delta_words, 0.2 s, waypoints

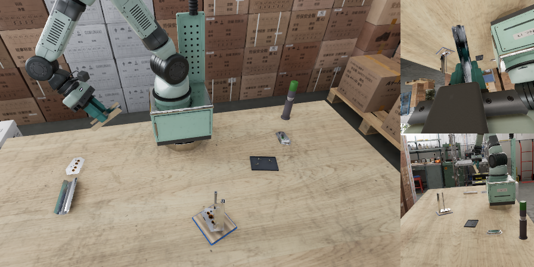R -336 495 677, 61 79 -3, 6 0 100, 19. Camera 800, -1 65 76, 100 1 0

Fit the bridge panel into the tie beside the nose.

R right 100 near 100 tipnear 2 cw 5 tipright 16 close 9
